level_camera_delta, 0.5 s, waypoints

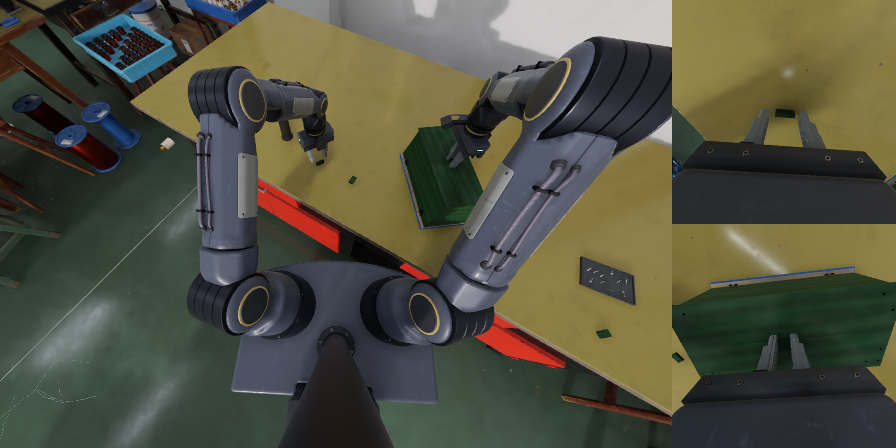R 359 560 450, -1 100 0, -10 0 100, 17. L -66 666 555, 0 100 1, 88 0 47, 42. Base. Camera 1469, 0 92 39, 100 0 0

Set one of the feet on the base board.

R499502500500500500483 L504514496500500500500 B500500500
